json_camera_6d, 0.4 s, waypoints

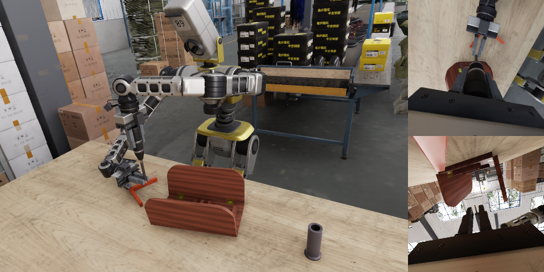R -234 172 1072, 85 15 -50, 52 -41 75, 14. L -241 21 993, 10 90 43, 51 -42 75, 38. Base. Camera 1462, -10 -90 -43
{"right": {"position": [-0.234, 0.172, 1.072], "rotation": [0.092, 0.897, 0.432, 0.516, -0.414, 0.750], "gripper": 0.014}, "left": {"position": [-0.241, 0.021, 0.993], "rotation": [-0.855, -0.146, 0.498, 0.509, -0.418, 0.752], "gripper": 0.038}, "base": [0.000, 0.000, 0.000]}

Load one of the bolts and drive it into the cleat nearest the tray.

{"right": {"position": [-0.235, 0.172, 1.074], "rotation": [0.092, 0.897, 0.433, 0.516, -0.415, 0.750], "gripper": 0.014}, "left": {"position": [-0.241, 0.017, 0.992], "rotation": [-0.855, -0.147, 0.497, 0.509, -0.417, 0.753], "gripper": 0.000}, "base": [0.000, 0.000, 0.000]}
